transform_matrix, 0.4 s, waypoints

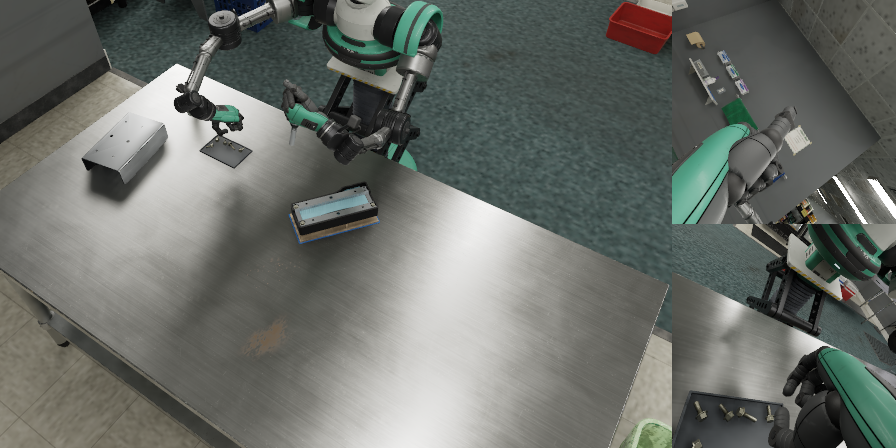R 530 -205 80, -7 3 -100, -92 39 7, 5, tips 17 32 107, 18 61 108, 7 43 74, -10 40 66, -21 39 60. L 571 99 428, -62 -68 39, -78 57 -24, 0, tips 67 -95 79, 22 -41 72, 5 -39 72, -11 -36 70, -28 -42 72. Base. Camera 1542 853 1349, -53 -35 -77, -54 84 -1
right matrix: -0.390 -0.918 -0.070 0.530 -0.921 0.389 0.026 -0.205 0.004 0.074 -0.997 0.080; gripper: 0.005; thumb: 0.017 0.032 0.107; index: 0.018 0.061 0.108; middle: 0.007 0.043 0.074; ring: -0.010 0.040 0.066; little: -0.021 0.039 0.060
left matrix: 0.058 -0.784 -0.619 0.571 0.457 0.572 -0.682 0.099 0.888 -0.243 0.391 0.428; gripper: 0.000; thumb: 0.067 -0.095 0.079; index: 0.022 -0.041 0.072; middle: 0.005 -0.039 0.072; ring: -0.011 -0.036 0.070; little: -0.028 -0.042 0.072
base: 0.000 0.000 0.000

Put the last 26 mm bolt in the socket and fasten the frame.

right matrix: -0.385 -0.920 -0.067 0.530 -0.923 0.384 0.028 -0.206 0.000 0.072 -0.997 0.047
left matrix: 0.055 -0.783 -0.620 0.571 0.455 0.572 -0.682 0.099 0.889 -0.244 0.388 0.400; thumb: 0.064 -0.096 0.079; index: 0.022 -0.041 0.069; middle: 0.005 -0.041 0.067; ring: -0.011 -0.038 0.065; little: -0.029 -0.042 0.071
